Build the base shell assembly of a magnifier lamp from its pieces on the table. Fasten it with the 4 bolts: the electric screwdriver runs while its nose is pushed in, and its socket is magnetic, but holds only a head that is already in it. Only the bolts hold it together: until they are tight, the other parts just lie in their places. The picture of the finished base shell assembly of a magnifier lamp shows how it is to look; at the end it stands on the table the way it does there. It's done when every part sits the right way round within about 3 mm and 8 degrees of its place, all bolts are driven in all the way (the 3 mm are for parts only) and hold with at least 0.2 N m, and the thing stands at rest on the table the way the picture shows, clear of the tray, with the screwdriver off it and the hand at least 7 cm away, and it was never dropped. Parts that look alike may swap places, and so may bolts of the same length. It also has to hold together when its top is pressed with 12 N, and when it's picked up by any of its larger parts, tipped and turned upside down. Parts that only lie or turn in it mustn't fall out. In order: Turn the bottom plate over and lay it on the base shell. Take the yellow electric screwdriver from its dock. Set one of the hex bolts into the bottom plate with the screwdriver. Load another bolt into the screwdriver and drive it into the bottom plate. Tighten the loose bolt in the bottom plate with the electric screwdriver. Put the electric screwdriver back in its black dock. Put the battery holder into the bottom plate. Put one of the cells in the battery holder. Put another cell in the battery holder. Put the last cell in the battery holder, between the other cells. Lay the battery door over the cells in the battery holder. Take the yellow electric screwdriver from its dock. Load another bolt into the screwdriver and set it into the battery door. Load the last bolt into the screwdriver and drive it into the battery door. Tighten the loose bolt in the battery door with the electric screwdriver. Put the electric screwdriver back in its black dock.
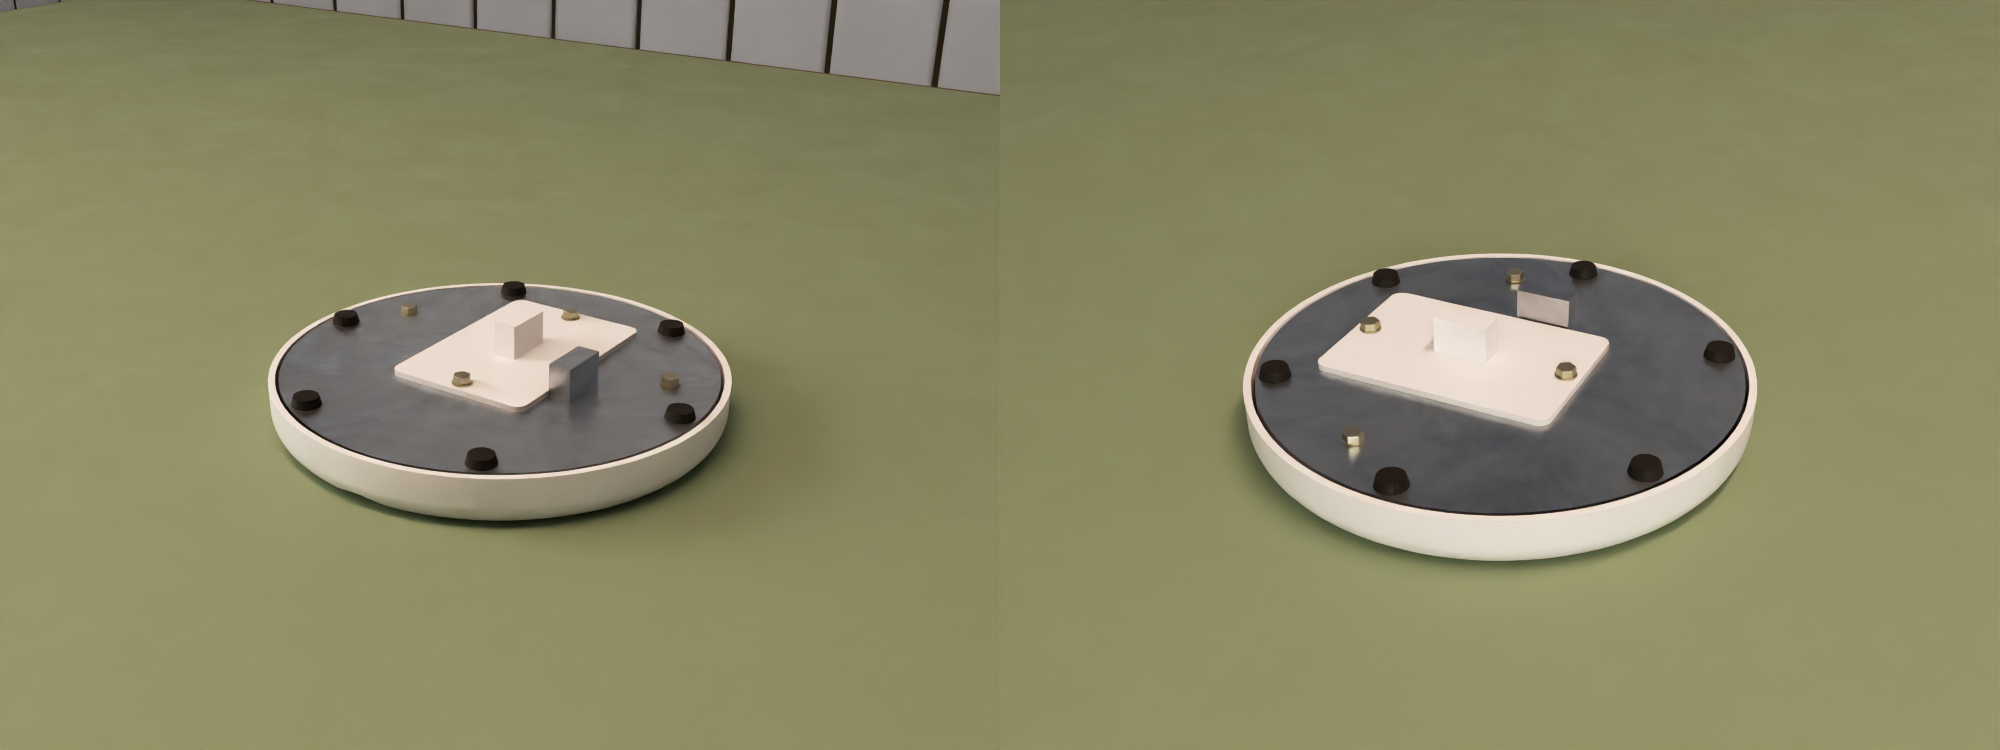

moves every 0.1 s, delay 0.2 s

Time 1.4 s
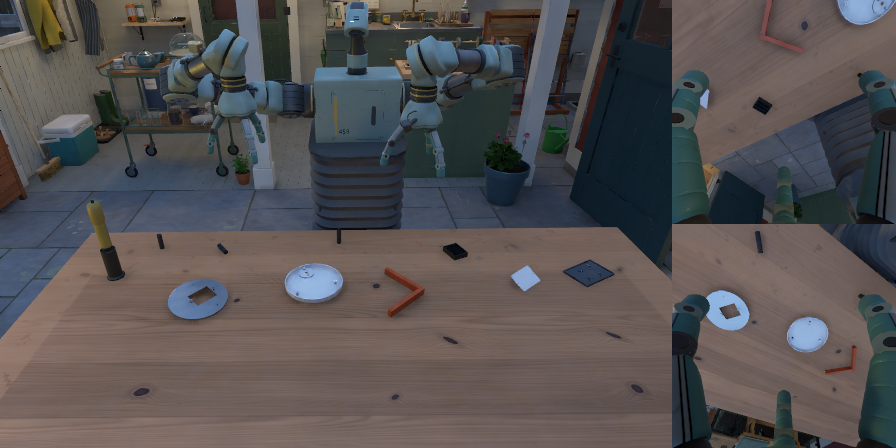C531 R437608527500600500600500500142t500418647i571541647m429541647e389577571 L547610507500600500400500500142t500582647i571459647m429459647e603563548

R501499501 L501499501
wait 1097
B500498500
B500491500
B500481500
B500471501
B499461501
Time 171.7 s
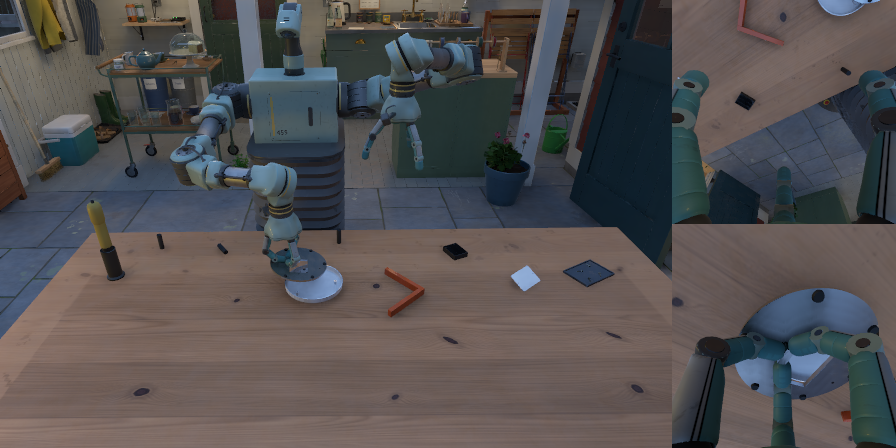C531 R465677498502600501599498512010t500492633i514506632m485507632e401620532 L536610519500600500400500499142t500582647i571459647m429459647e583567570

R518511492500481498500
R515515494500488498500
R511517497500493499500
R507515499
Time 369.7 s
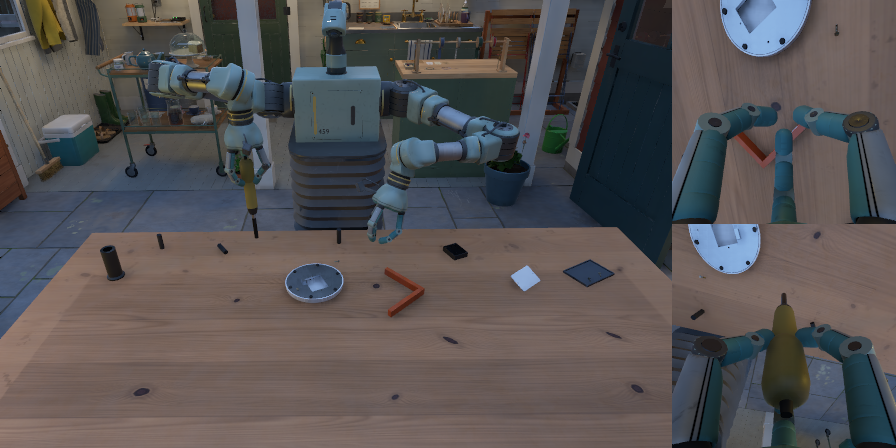C531 R438624515501600502403500526023t500481645i518510645m484509645e387571558 L523667511467591474464513592005t500513641i508495639m492496639e610614552

R480497509t502529482 Lt500513508i513491510m487491510
R492498504t502529482 Lm487491509
Rt502528483 Lt500510504
Rt502528483
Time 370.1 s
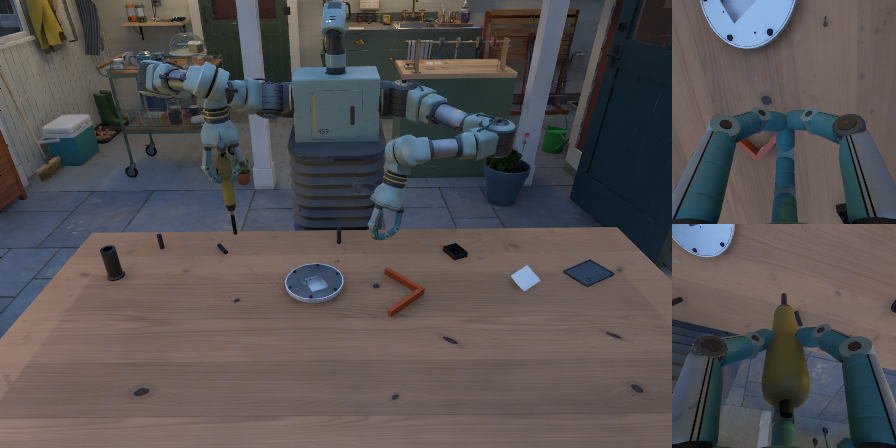C531 R425624520501600502403500526023t500481645i518510645m484509645e376573568 L524667512473594479464511593005t500513643i508496642m492496642e606611549

R501497501t502528482
Rt502528482i467476472 Lt500501500
Rt502528482
Rt502528483
Rt502528483i467476473
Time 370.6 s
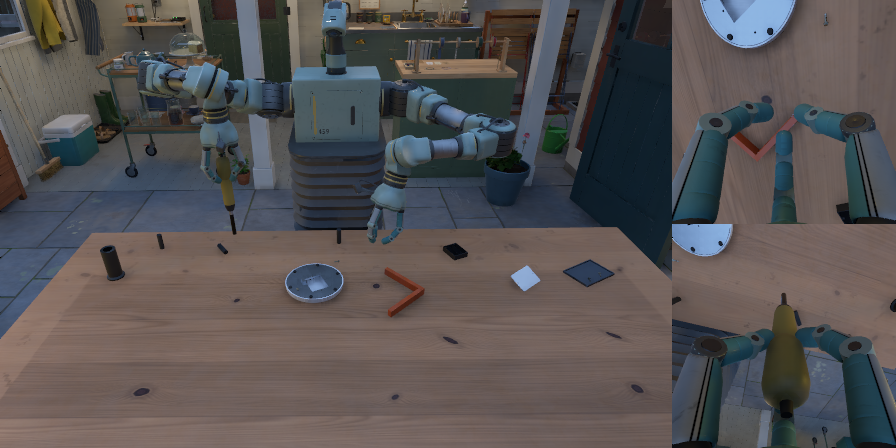C531 R425624520500600502403500526023t500481645i518510645m484509645e376573569 L524667512473594479465511593025t500520646i518490647m482490646e606611549

Rt502528483
Rt502528483 L500499501501498500500
Rt502528483 L499499501502495501500
Rt502528483 L497500502504488502500
Rt502528483 L495502503507479503500e491511495
Rt502528483 L492504505510468504500
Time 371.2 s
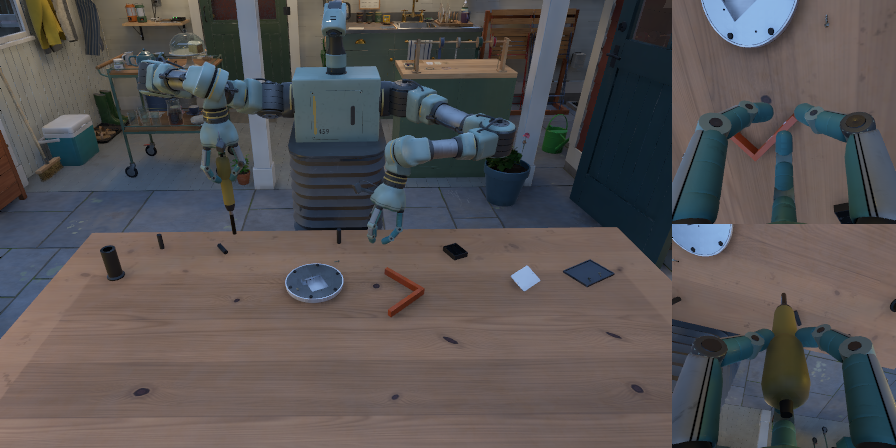C531 R425624520500600502403500526023t500481645i518510645m484509645e376573569 L524667512473594479462509592025t500520646i518490647m482490646e606611549

Rt502528483 L488505506513457505500
Rt502528483 L485505507515449505500t500499500i498501499m502501499
Rt502528483 L484505507516446505500t500492497i489506495m510506495
Rt502528483 L483505508516444505500t500484492i479512488m520511488
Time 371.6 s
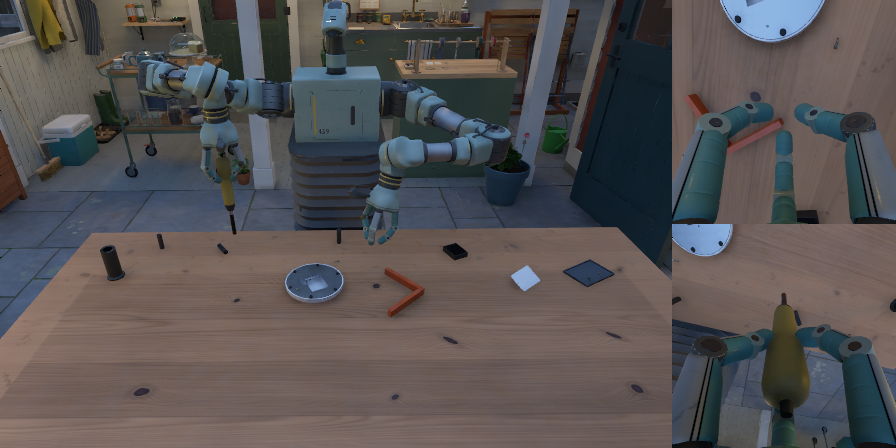C531 R425624520500600502403500526023t500481645i518510645m484509645e376573569 L521669513476595481430497572025t500520646i518490647m482490646e603614547

Rt502528483 L483505508515443505500t500480489i475514483m525514483
Rt502528483 L483505508514442504500t500487493i484509489m517509489
Rt502528483 L484505508513443503500t500490495i486507490m514507491e472521491
Rt502528483 L484505508512443502500i486507491m513507492
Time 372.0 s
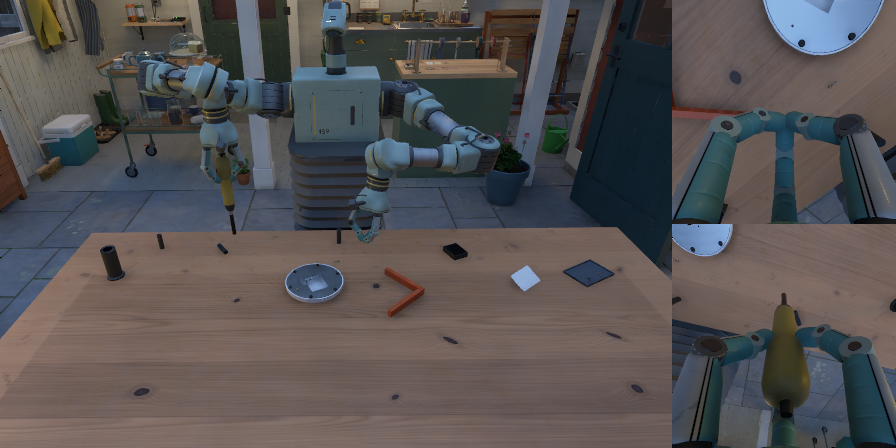C531 R425624520500600502403500526023t500481645i518510645m484509645e376573569 L516671515482597485402484514000t500508641i505498640m494498639e595619543

Rt502528483 L485506508512442502500t500491496i487506492m513506493
Rt502528483 L485506508511441501500t500493497i489505494m511505494e474513493
Rt502528483i467476472 L485507508510442501500t500509505i509494506m491494506e476505492
Rt502528483 L484506508509442500500t500507504i507495505m493495505
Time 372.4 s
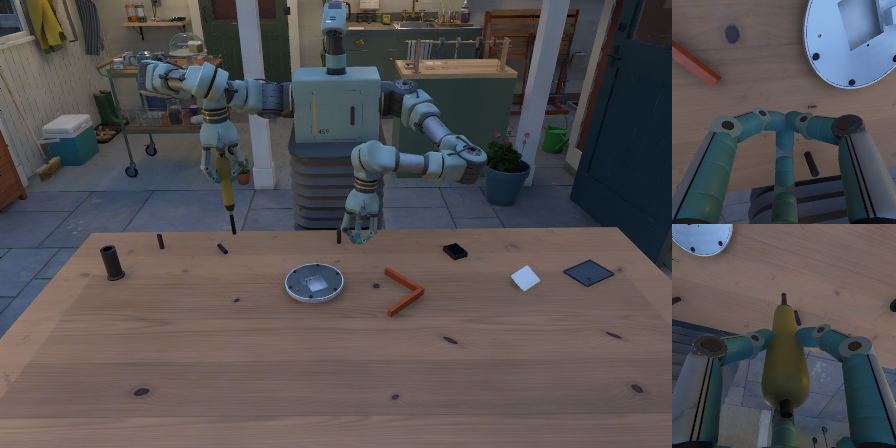C531 R425624520500600502403500526023t500481645i518510645m484509645e376573569 L511673517487599489412484456000t500508642i505498641m494498640e586626540

Rt502528483 L484506507508442499500t500502501i500499501m499499501e475499492
Rt502528483 L483506506508441499500t500493497i491505496m509505496e475498492
Rt502528483 L484506506507442498500t500491496i488506494m512506494e476493492
Rt502528483 L484508507506444498500t500503502i505497503m495497503
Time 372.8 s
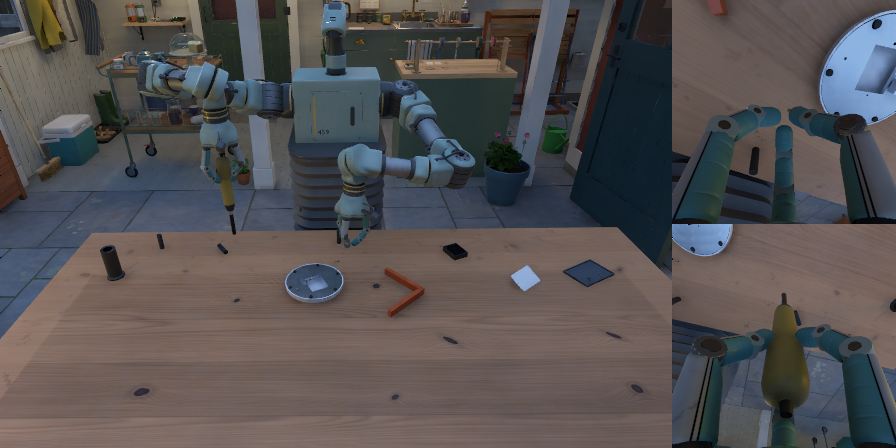C531 R425624520500600502403500526023t500481645i518510645m484509645e376573569 L505676520494600494467492406008t500513645i509495644m490495644e578628538

Rt502528483 L484510508505449497500t500506503e476501495
Rt502528483 L484513508503458498500
Rt502528483 L485514507502469498500e481502497
Rt502528483 L487514506501480499500
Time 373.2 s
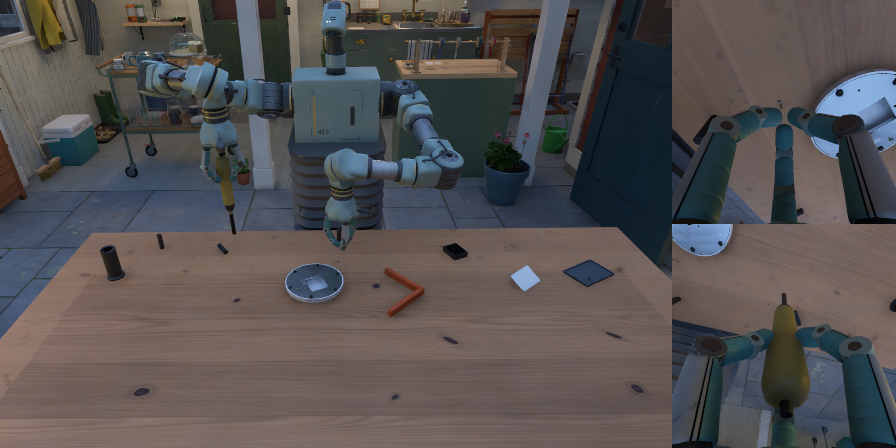C531 R425624520500600502403500526023t500481645i518510645m484509645e376573569 L500679522499600499528499404010t500514646i511494646m489494646e570627536

Rt502528483 L491511504i501499500
Rt502528483 L494508503500496500500
Rt502528483
Rt502528483
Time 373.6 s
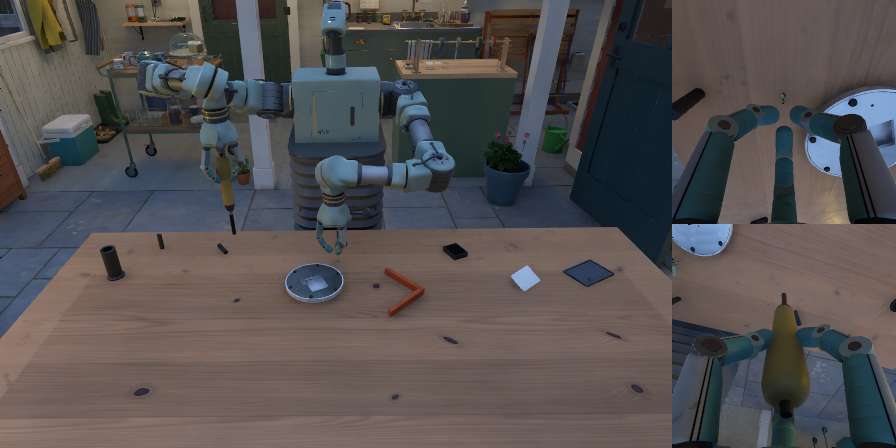C531 R425624520500600502403500526023t500481645i518510645m484509645e376573569 L496683524501600500549500413013t500515646i512493646m487493646e564629535

Rt502528483
Rt502528483 L501499501
Rt502528483
Rt502528483
Rt502528483
Rt502528483
Rt502528483
Rt502528483
Rt502528483
Rt502528483
Rt502528483
Rt502528483
Rt502528483
Rt502528483
Rt502528483
Rt502528483
Rt502528483
Rt502528483
Rt502528483
Rt502528483
Rt502528483 L501502502
Rt502528483 L501506502500501500500t500498500i498501500m501500500
Rt502528483 L501512502500502500500t500496498i495503497m505503497
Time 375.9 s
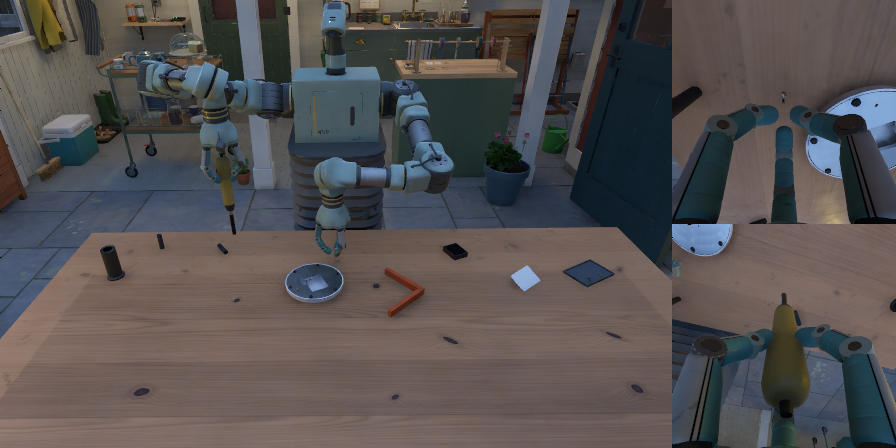C531 R425624520500600502403500526023t500481645i518510645m484509645e376573569 L495685524500600500550500413014t500515646i513493646m487493646e564630535

Rt502528483 L501516501500503500500t500488495i486508492m514508492
Rt502528483 L501516501t500483490i479512485m522513485
Rt502528483 L501513501t500486492m518510488
Rt502528483 L501508501t500505503i505496504m494496504
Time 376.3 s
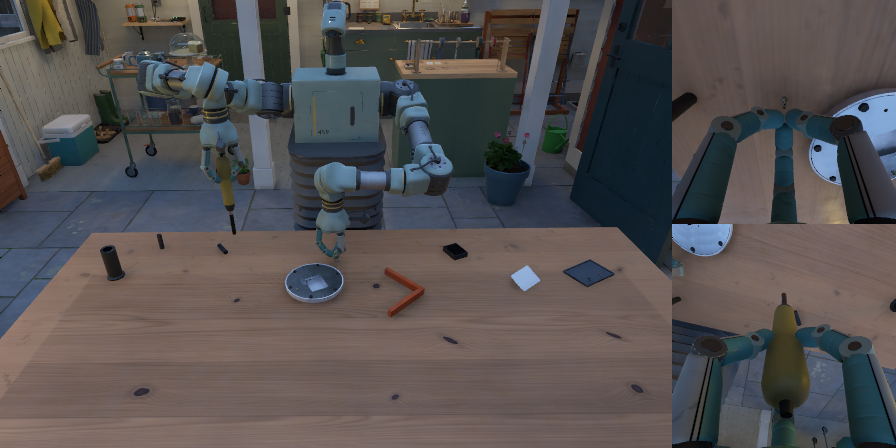C531 R425624520500600502403500526023t500481645i518510645m484509645e376573569 L495689524501600500548500412000t500508644i506497643m494497643e564632536

Rt502528483 L501506502
Rt502528483 L501504501
Rt502528483
Rt502528483
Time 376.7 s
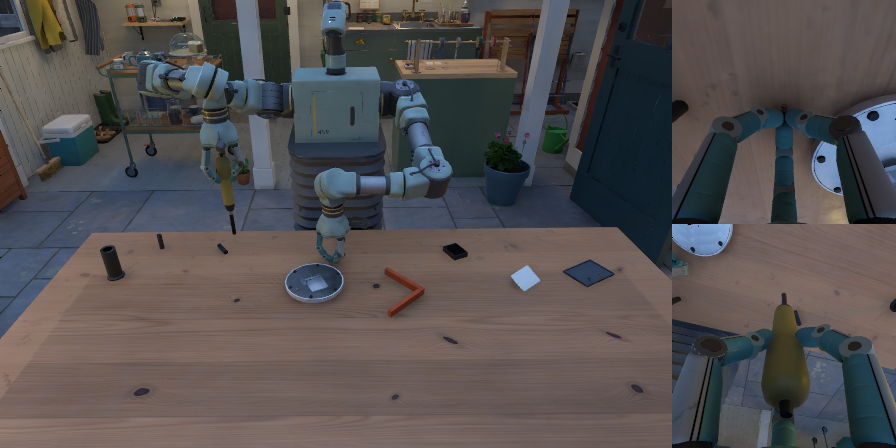C531 R425624520500600502403500526023t500481645i518510645m484509645e376573569 L495692524501600500547500412007t500512646i509494646m490495646e563634537

Rt502528483 Lt500499499i498502499m502501499
Rt502528483 Lt500490495i487508492m513508492
Rt502528483 Lt500482489i477514483m523513483
Rt502528483 Lt500479486i474515478m526515478
Rt502528483 Lt500482488i477513481m523513481
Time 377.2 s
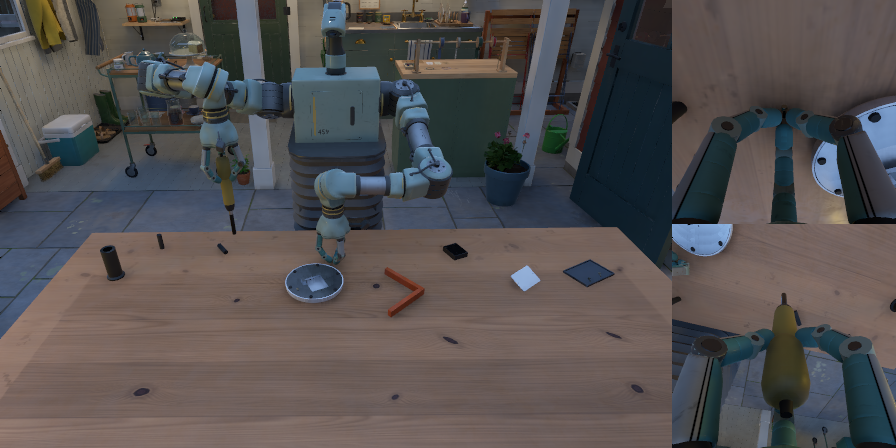C531 R425624520500600502403500526023t500481645i518510645m484509645e376573569 L495693524501600500548500412002t500509645i507496645m492496644e563635537

Rt502528483 Lt500483489i478512482m522512482
Rt502528483 Lt500478485i473515475m527515476
Rt502528483 Lt500477484i472516473m528516474
Rt502528483
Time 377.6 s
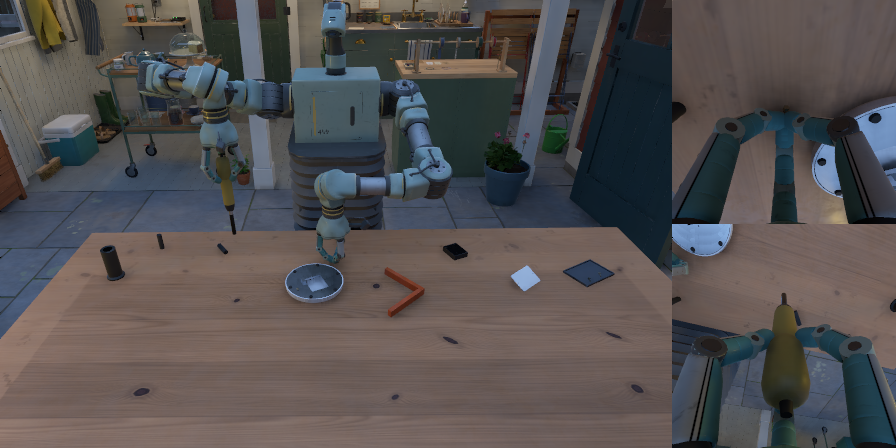C531 R425624520500600502403500526023t500481645i518510645m484509645e376573569 L495693524501600500547500412000t500507643i505497643m495498643e563635537

Rt502528483
Rt502528483
Rt502528483 Lm528516474
Rt502528483
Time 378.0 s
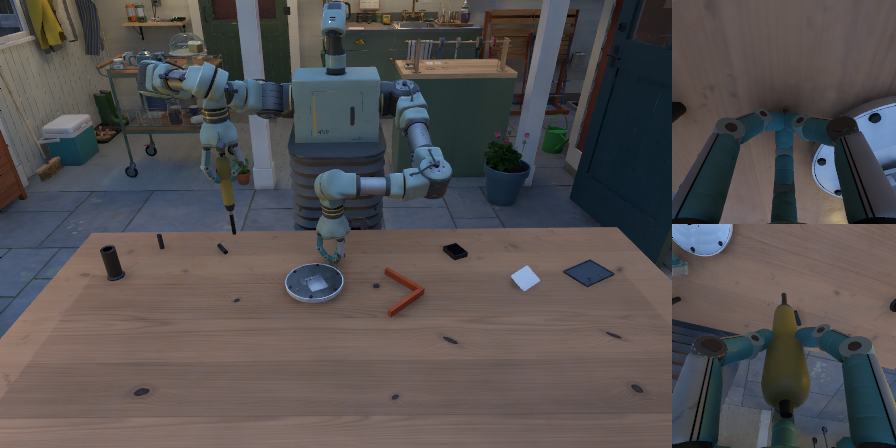C531 R425624520500600502403500526023t500481645i518510645m484509645e376573569 L495693524501600500547500412000t500506643i505497643m495497643e563635537

Rt502528483
Rt502528483
Rt502528484 Li472516474
Rt502528484 L502499501t500485490i480512483m520511484
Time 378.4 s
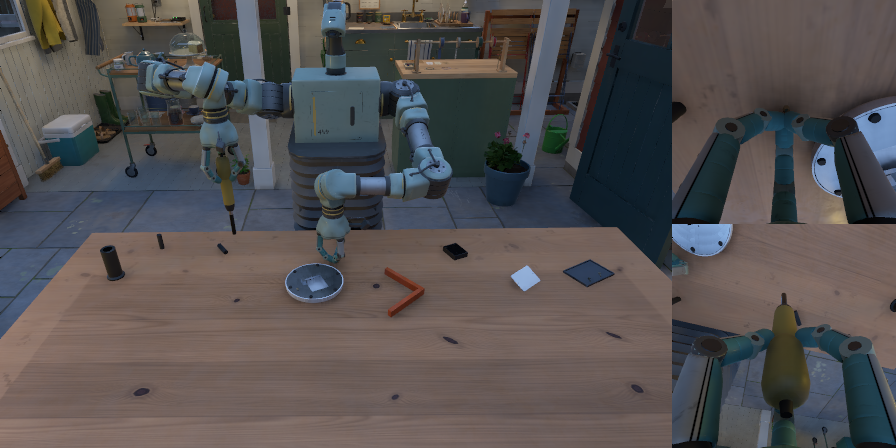C531 R425624520500600502403500526023t500481645i518510645m484509645e376573569 L495693524501600500548500412000t500506643i505497643m495497643e563635537

Rt502528483 L503499501t500506503i505497503m495496503e502497499
Rt502528483 Lt500501501i498501500m502500500
Rt502528483 Lt500493496i488507493m511506493
Rt502528483 Lt500483490i478513483m522512484
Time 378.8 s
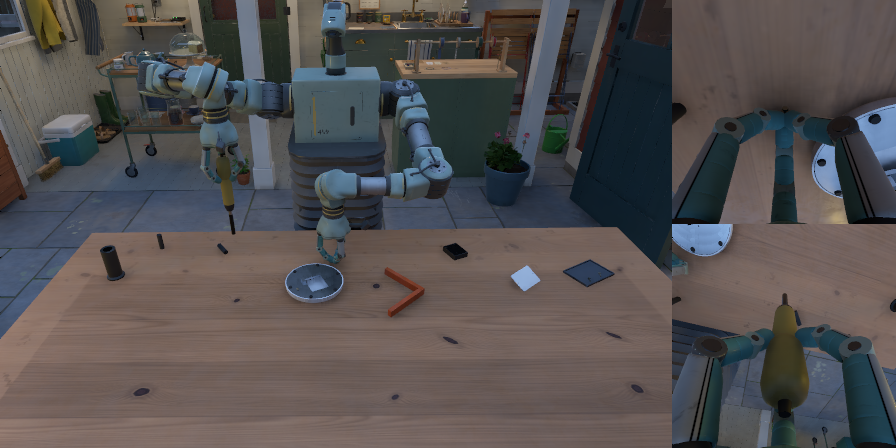C531 R425624520500600502403500526023t500481645i518510645m483509645e376573569 L495693524500600500547500412000t500508644i507496644m493496644e564635537

Rt502528483 Lt500483490i478512483m522512484
Rt502528483 Lt500484490i478511483m523512483
Rt502528483 Lt500479485i472515474m529516474
Rt502528483 Lt500477484i470515472m530517472
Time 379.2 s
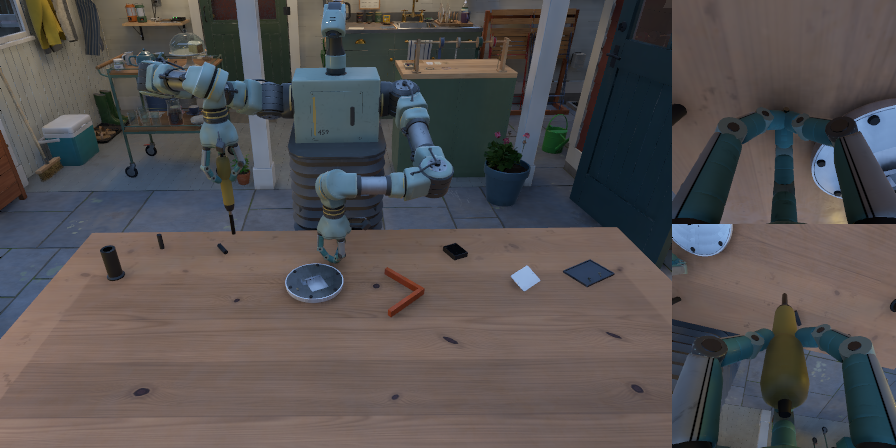C531 R425624520500600502403500526023t500481645i518510645m483509645e376573569 L495693524500600500548500412000t500506643i505499643m494497644e564634537

Rt502528483 Lt500477483i470515471
Rt502528483
Rt502528483 L501497501m530518471
Rt502528483 L501494501
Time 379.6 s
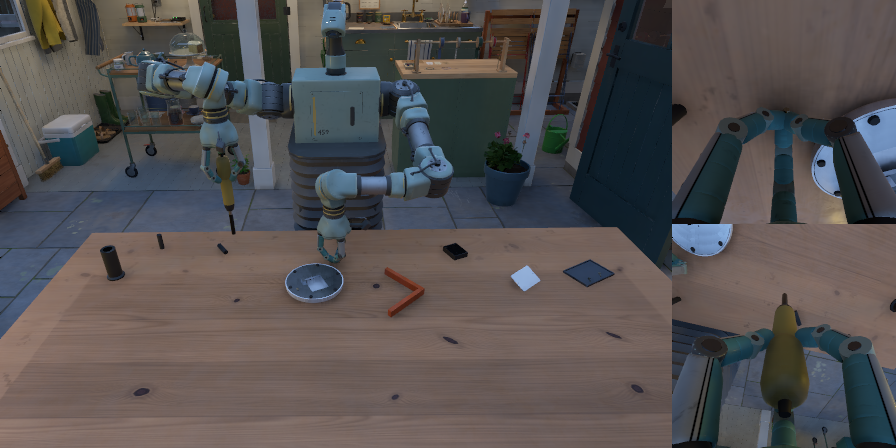C531 R425624520500600502403500526023t500481645i518510645m483509645e376573569 L495693524500600500548500412000t500505643i505499643m495497644e564634537

Rt502528483 L501487501
Rt502528483 L501482501
Rt502528483 L501479501
Rt502528483m527485481 L501481501
Rt502528483 L501487501
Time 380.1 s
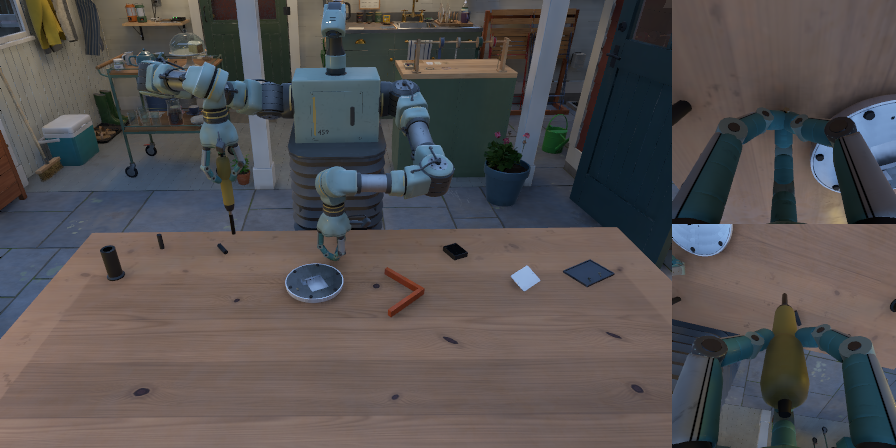C531 R425624520500600502403500526023t500481645i518510645m483509645e376573569 L495690524500600500547500412000t500505643i505499643m495497644e564632536

Rt502528483
Rt502528482
Rt502528482
Rt502528482
